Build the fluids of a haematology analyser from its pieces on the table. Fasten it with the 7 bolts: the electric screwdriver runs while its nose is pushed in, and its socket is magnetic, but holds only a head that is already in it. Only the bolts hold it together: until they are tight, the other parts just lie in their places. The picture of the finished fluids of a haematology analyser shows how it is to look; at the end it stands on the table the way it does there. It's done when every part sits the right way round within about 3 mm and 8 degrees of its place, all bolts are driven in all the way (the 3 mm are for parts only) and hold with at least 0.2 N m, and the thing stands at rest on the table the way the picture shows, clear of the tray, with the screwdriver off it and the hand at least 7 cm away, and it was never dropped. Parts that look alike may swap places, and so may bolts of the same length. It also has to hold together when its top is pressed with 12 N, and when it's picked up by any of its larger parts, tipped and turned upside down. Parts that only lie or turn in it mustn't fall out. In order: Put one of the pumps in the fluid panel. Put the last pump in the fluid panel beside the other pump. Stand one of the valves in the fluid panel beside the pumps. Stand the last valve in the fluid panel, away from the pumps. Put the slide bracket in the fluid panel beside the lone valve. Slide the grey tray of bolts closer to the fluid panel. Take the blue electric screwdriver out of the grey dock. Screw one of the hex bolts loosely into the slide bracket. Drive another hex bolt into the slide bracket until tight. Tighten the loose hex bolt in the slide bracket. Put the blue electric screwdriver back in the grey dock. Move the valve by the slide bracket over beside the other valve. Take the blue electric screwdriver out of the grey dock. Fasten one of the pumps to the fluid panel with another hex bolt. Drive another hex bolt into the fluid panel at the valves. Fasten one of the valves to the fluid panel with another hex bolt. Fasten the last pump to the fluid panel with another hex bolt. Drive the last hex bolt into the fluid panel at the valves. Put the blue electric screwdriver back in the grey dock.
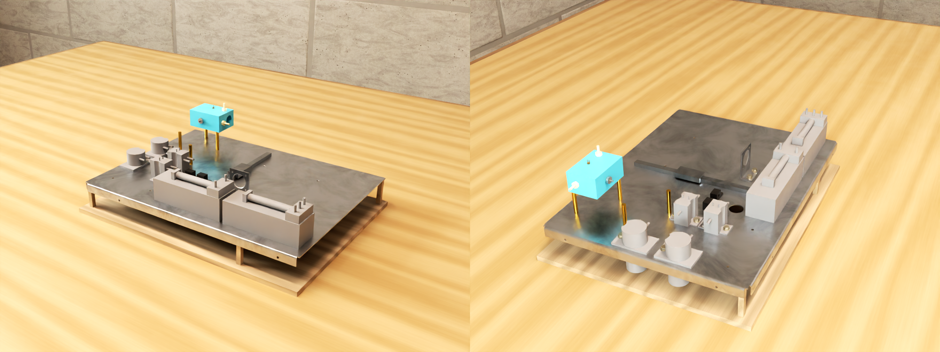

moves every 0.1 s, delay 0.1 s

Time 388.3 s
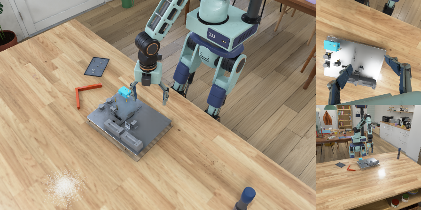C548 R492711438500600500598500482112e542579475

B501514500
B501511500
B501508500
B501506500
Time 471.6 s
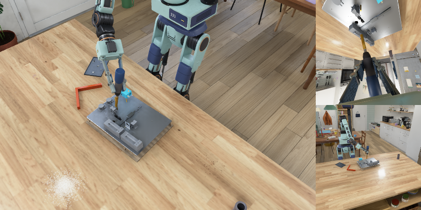C548 R459691443525556421587522543029e468579541

R488501547501488512500
R488502548500488512500
R488503548500488511500
R488504547501489510500
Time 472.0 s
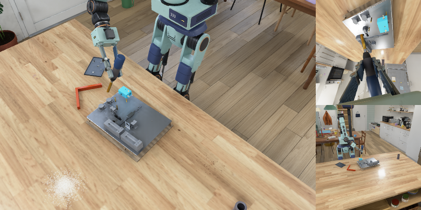C548 R454691464527561426573537557029e468574549

R488505546501489510500
R488505545500489510500
R488506545500489509500
R488508546500490509500
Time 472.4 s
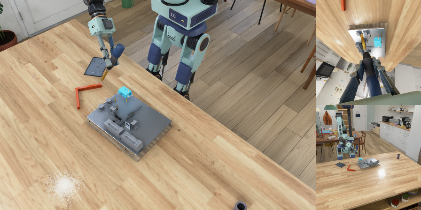C548 R448693483529566430557547568029e467572556

R489509547500490509500
R490508546500489508500
R489509545501489508500
R489510545500489508500
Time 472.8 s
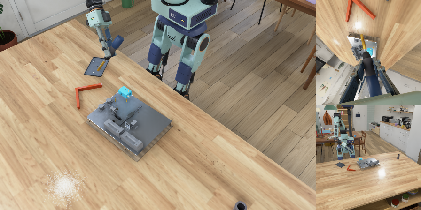C548 R443697503531569435539553575029e464572562

R488510546500489508500
R488511546500489508500
R489512546500488508500
R488513546500488508500
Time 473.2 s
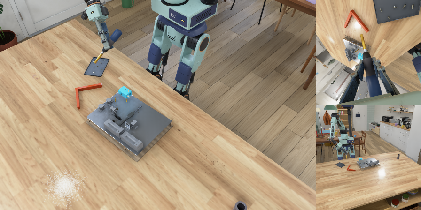C548 R438702523532573440518558580029e460575569

R488513545500488507500
R489515544500488507500
R489516544500487508500
R489517544499486508500
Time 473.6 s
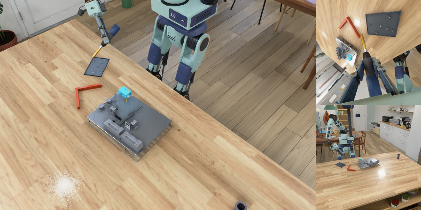C548 R433709542535576445496559580029e454580575

R489518543499486508500
R489520543499485509500
R490522541499484509500
R490526537499484508500e485520517
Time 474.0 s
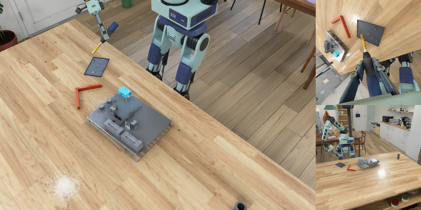C548 R429716559536579451473560576029e449585580

R492527526500487506500
R496525514500493504500
R499520506500497502500
R500513502
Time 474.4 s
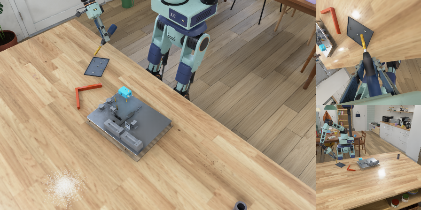C548 R426729569538581455457558569029e442595586

R500506500
R500501500
hold
R500499500
hold
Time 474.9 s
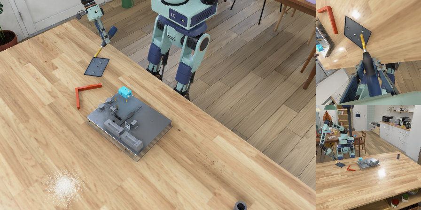C548 R426731569537581456457558569029e441597586

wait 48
R500502500
R500506499
R499509498
R499510497
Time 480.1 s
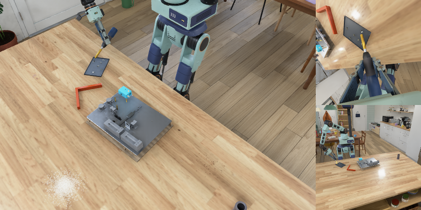C548 R426733568538581456457558569029e440599586

R498507497500501501500
R497503496
R497500496
R497499496
